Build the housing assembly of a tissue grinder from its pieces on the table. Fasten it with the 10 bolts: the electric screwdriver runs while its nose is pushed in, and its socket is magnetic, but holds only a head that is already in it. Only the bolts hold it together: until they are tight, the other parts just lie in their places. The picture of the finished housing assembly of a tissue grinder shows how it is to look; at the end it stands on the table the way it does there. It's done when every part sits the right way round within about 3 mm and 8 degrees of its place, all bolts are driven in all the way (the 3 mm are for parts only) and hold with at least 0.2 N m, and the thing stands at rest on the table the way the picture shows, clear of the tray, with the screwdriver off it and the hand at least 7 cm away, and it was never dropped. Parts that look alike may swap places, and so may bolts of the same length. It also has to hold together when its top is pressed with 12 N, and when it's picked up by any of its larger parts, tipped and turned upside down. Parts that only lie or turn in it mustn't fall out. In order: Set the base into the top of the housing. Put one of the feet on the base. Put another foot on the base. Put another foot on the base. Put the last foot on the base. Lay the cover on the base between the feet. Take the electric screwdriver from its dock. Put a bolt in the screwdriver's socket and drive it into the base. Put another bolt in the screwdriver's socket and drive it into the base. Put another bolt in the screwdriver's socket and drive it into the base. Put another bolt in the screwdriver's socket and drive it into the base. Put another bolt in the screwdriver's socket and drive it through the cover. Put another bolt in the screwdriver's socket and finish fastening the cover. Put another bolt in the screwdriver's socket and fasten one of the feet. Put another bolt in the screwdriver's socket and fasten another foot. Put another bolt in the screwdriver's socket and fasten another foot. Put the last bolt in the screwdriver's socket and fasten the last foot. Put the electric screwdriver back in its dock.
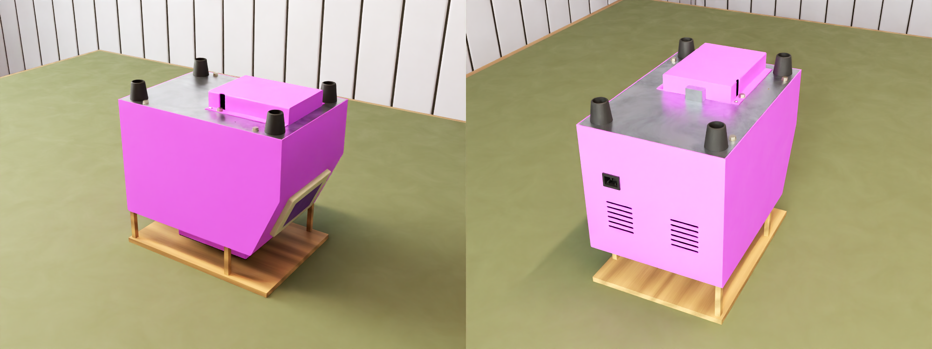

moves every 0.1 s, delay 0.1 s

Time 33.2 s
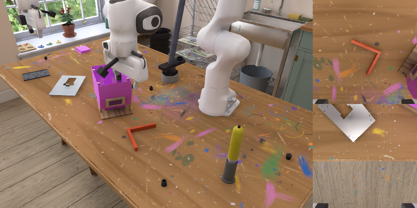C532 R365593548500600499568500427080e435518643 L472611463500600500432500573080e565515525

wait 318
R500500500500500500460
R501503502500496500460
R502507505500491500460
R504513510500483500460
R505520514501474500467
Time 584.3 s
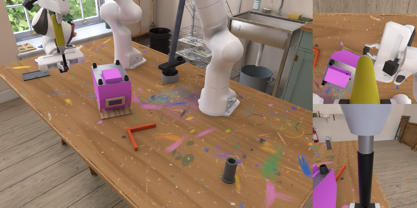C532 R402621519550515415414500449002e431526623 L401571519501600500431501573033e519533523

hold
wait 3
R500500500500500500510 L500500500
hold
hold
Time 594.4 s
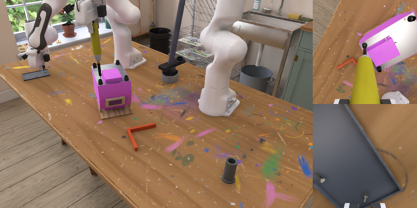C532 R327672628500600500509500600013e407539620 L440576508501600500522500598033e558516528

hold
hold
hold
hold
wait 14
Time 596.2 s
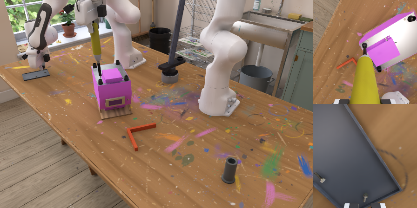C532 R327672628500600500509500600013e407539620 L440576508501600500522500598033e558516528

hold
hold
hold
hold
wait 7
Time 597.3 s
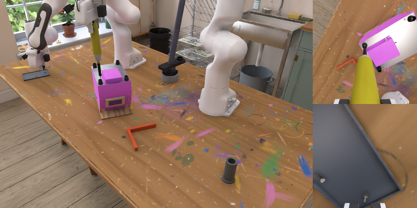C532 R327672628500600500509500600013e407539620 L440576508501600500522500598033e558516528

hold
hold
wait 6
R500504500
R501510500500499500500
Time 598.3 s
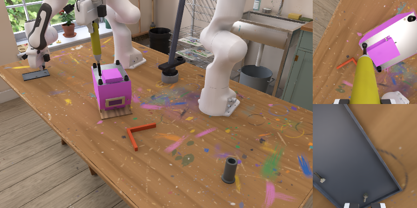C532 R327672628500600500509500600013e407539620 L440576508501600500522500598033e558516528

R501513500
R501512500
R501508500
R501505501
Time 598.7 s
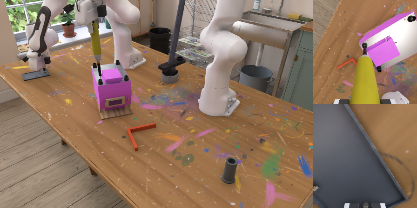C532 R328677628500600500508500600013e405542619 L440576508501600500522500598033e558516528

R501503501
R501503500
hold
hold
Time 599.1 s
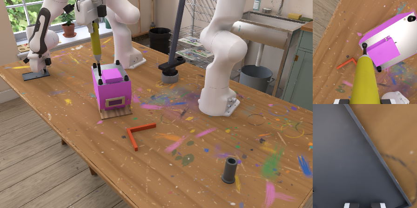C532 R328679628500600500508500600013e404542619 L440576508501600500522500598033e558516528

R500499500500499500497
R500500500500499500508
R499500500500500500508
R500501500500500500508
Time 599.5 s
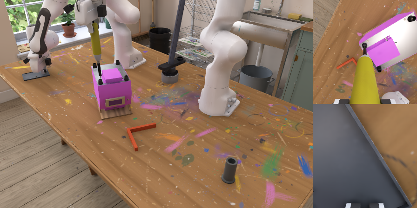C532 R328679628500600500507500600011e404542619 L440576508501600500522500598033e558516528

R500500500
R500500500500500500508
hold
R500500500500500500497
